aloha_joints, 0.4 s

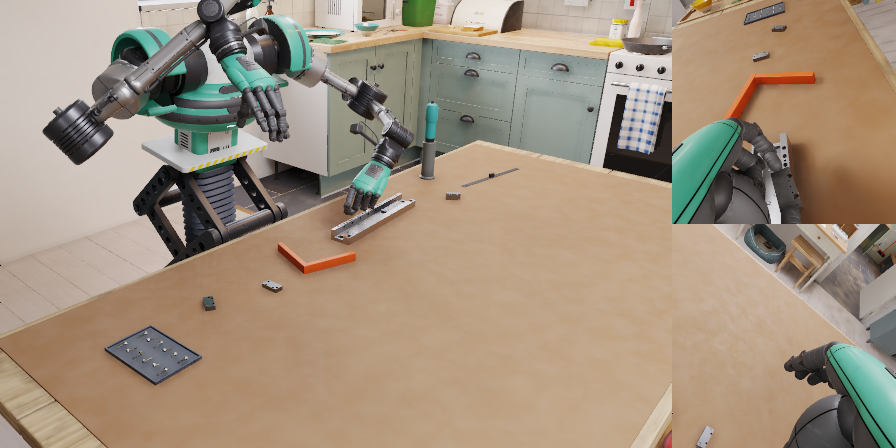R joints 70 58 -30 128 -113 106 -130, 446 -221 337, 0 0 -100, 100 0 0, 96, tips 15 -12 123, 21 106 124, 4 106 125, -13 107 122, -28 104 102. L joints 43 53 -50 107 94 -67 -30, 395 114 47, -30 -10 -95, -31 95 -1, 22, tips 17 -21 107, 17 -71 108, 6 -45 63, -10 -43 56, -22 -41 51. Torso joints 229. Base. Camera 1317 -1007 658, -60 69 -41, 75 66 1
[0.748, 0.923, -0.873, 1.867, 1.636, -1.173, -0.532, 0.23, 0.017, -0.021, 0.107, 0.017, -0.071, 0.108, 0.006, -0.045, 0.063, -0.010, -0.043, 0.056, -0.022, -0.041, 0.051, 1.229, 1.020, -0.526, 2.240, -1.980, 1.854, -2.270, 1.00, 0.015, -0.012, 0.123, 0.021, 0.106, 0.124, 0.004, 0.106, 0.125, -0.013, 0.107, 0.122, -0.028, 0.104, 0.102, 0.229, 0.000, 0.000, 0.000]

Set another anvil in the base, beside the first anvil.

[0.778, 0.960, -0.820, 1.661, 1.793, -1.390, -0.903, 0.07, 0.017, -0.032, 0.103, 0.019, -0.060, 0.104, 0.006, -0.045, 0.063, -0.010, -0.043, 0.055, -0.021, -0.041, 0.051, 1.229, 1.020, -0.526, 2.240, -1.979, 1.855, -2.270, 1.00, 0.015, -0.012, 0.123, 0.021, 0.106, 0.124, 0.004, 0.106, 0.125, -0.013, 0.107, 0.122, -0.028, 0.104, 0.102, 0.229, 0.000, 0.000, 0.000]
